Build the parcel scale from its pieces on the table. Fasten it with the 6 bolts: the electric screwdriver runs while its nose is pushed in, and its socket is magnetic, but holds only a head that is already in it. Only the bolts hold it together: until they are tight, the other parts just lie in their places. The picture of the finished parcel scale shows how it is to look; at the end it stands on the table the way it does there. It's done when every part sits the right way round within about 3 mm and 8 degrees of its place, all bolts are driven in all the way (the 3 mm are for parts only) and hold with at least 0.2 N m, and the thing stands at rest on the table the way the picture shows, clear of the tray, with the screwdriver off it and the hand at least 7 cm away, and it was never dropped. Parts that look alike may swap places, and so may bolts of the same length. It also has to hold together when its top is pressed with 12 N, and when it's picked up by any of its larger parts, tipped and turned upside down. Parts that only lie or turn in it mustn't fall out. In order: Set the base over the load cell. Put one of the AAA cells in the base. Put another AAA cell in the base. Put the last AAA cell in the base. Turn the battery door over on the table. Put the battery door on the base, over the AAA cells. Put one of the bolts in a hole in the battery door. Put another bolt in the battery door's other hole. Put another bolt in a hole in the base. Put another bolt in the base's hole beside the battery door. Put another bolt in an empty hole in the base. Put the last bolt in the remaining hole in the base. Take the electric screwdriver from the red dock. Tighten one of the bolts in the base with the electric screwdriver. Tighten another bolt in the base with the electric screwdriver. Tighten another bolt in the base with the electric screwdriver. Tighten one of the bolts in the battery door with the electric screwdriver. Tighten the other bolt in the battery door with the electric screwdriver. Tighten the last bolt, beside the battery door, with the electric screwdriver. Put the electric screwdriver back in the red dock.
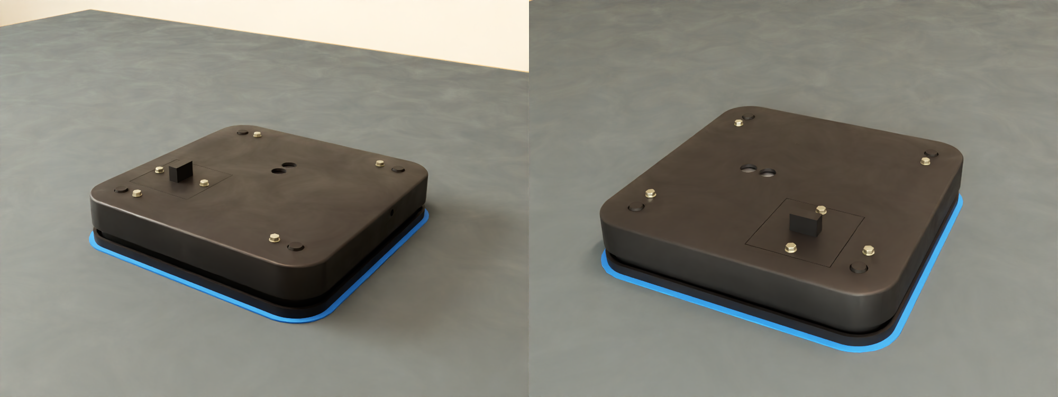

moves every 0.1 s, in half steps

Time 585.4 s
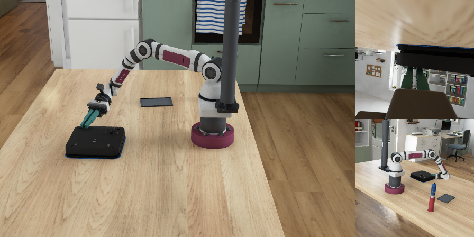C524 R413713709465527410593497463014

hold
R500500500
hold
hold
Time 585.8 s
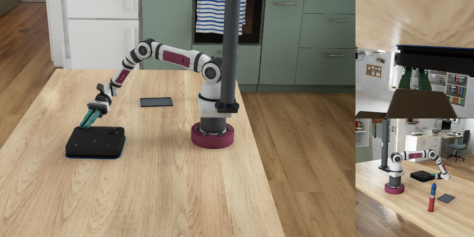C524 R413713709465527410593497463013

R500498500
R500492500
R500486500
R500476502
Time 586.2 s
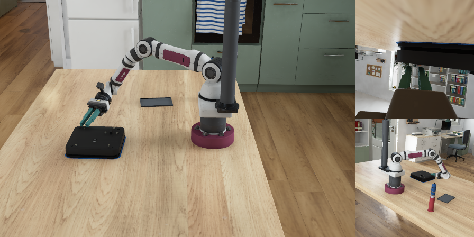C524 R413711709465527410593497463013

R505466505502500498540
R518460514504500499540
R534462523509500498540
R554466537513500497540
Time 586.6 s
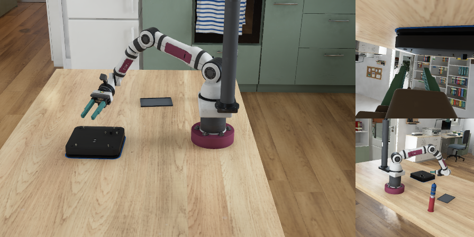C524 R418703713464532412592497461042

R567470550518498493530
R578474559520498492500
R583474562522498492500
R585472562522496492500
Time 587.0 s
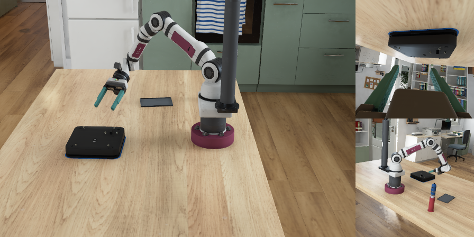C524 R434697725465546418592499460064

R583470562522496490500
R583470562522496490500
R583470562522496490500
R585468562522496490500
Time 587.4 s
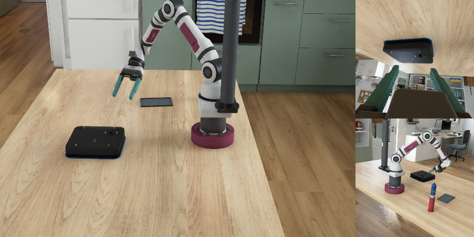C524 R451690738469560426592500461064

R583466562522498490500
R583464564524498491500
R583464564524498491500
R581466563524496491500
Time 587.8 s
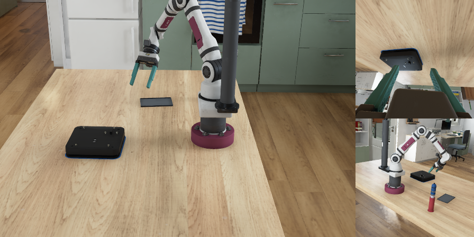C524 R468682750472573437592502461064

R581466563525496489500
R583464564525498489500
R585464564525498489500
R585466564525498489500
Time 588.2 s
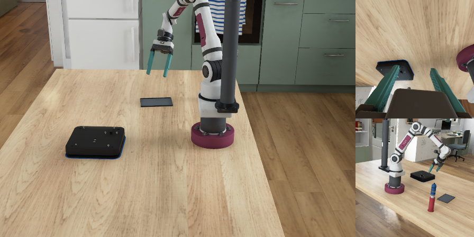C524 R485675763477584451592503462064

R583466564525498489500
R583468566527498489500
R584468568529498489500
R586472568529498488500
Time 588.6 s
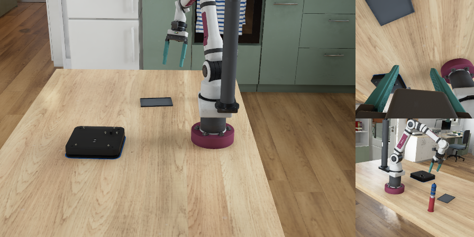C524 R502668776483593468593504463064

R588476571527498487500
R586480570527498487500
R586482570529498488500
R587486573531500488500
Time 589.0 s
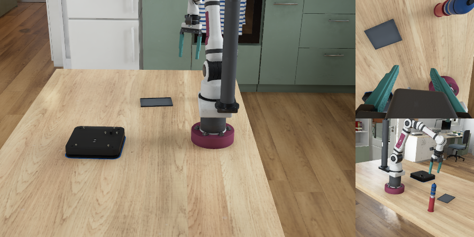C524 R519663790490599486593505464064

R589492575531500488500
R589498575531498486500
R585502574529498488500
R576506568527500489500
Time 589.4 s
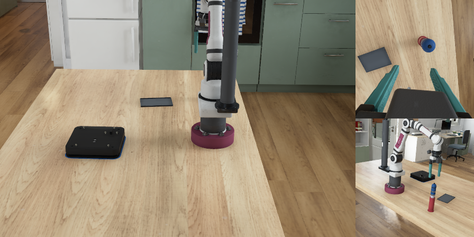C524 R536663805497600506594505466064

R561510559524500491500
R542510543518500491500
R527508528511500494500
R514504513
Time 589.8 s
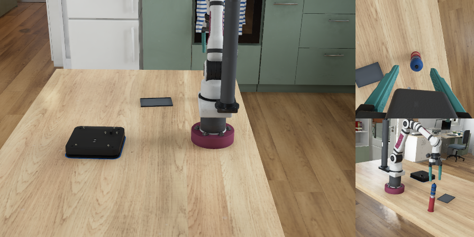C524 R544665812501599516594504466064

hold
R502498500502500498500
hold
R500500502
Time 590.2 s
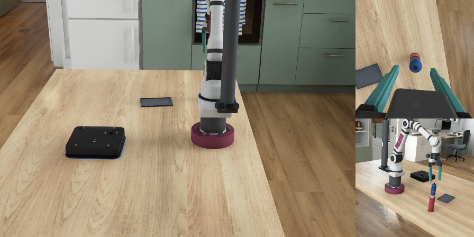C524 R544664812502598517594504466064

hold
hold
hold
hold
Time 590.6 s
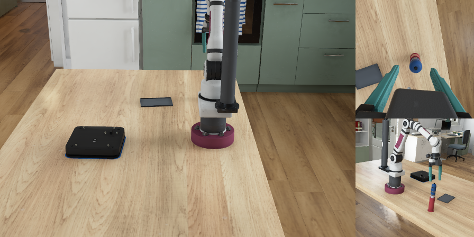C524 R544664812502598517594504466064

hold
hold
hold
hold
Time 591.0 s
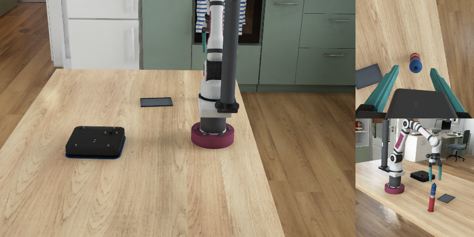C524 R544664812502598517594504466064

hold
hold
hold
hold
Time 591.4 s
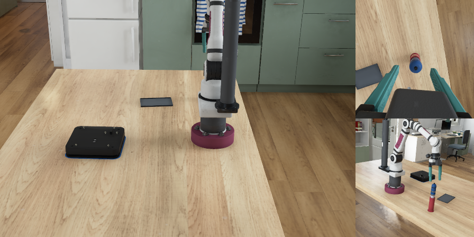C524 R544664812502598517594504466064

hold
hold
hold
hold
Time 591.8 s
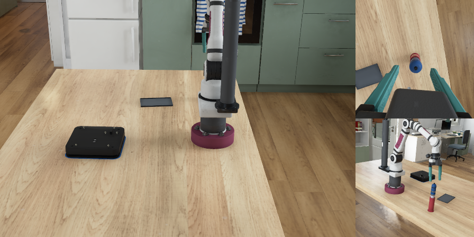C524 R544664812502598517594504466064

hold
hold
hold
hold
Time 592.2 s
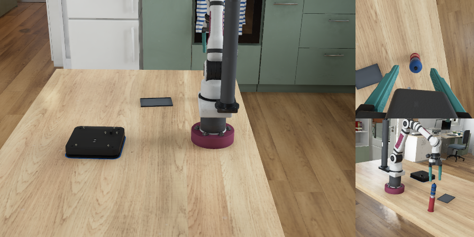C524 R544664812502598517594504466064

hold
hold
hold
hold
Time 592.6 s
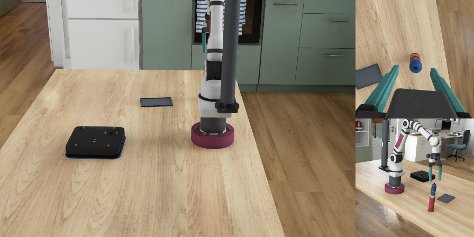C524 R544664812502598517594504466064

R500502500
R500508500
R502520500
R502538500
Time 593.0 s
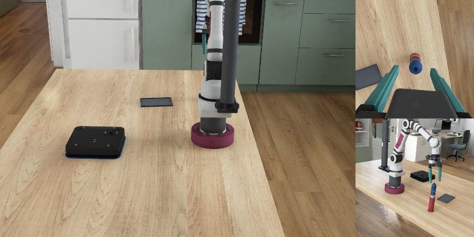C524 R544667812502599517594504466064

R502552500
R504564501
R504570501
R504570501
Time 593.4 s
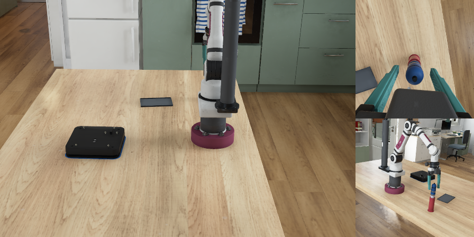C524 R545681813502599517594504466064

R502560500
R502548500
R500536500
R500524502
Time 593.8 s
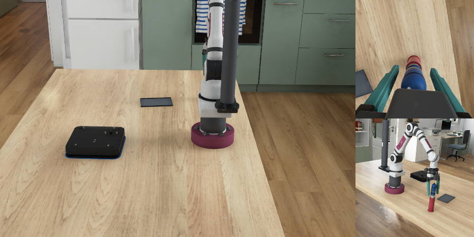C524 R546690813502599517594504466064

R500512502
R500506500
hold
hold
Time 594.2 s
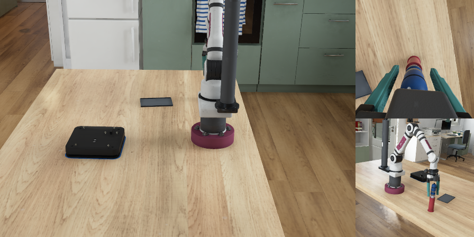C524 R546692813502598517594504466064

R500498500500500500460
R500498500500500500460
R500500500500500500460
R500500500500500500460
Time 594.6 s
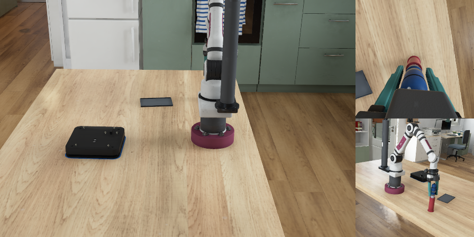C524 R546691813502598517594504466039

R500500500500500500460
R502500500500500500466
hold
hold
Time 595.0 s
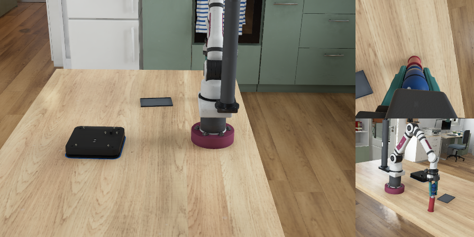C524 R545691813502598517594505466034

hold
hold
hold
hold
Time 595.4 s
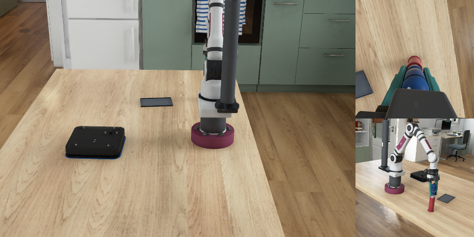C524 R545691813501599517594505466034

hold
hold
hold
hold
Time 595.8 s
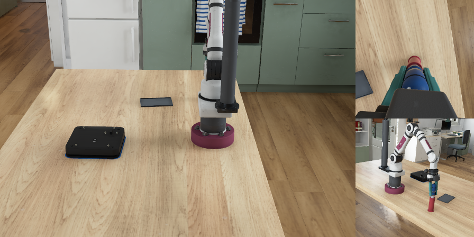C524 R545691813501599517594505466034

hold
hold
hold
hold
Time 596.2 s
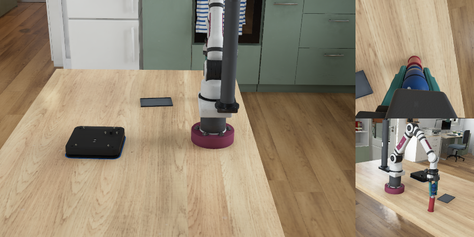C524 R545691813501599517594505466034

hold
hold
hold
hold
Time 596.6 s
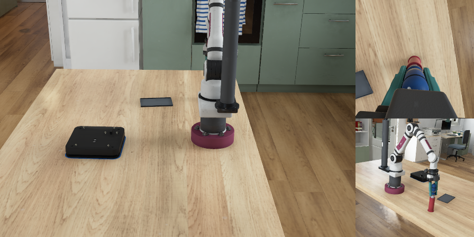C524 R545691813501599517594505466034

hold
hold
hold
hold
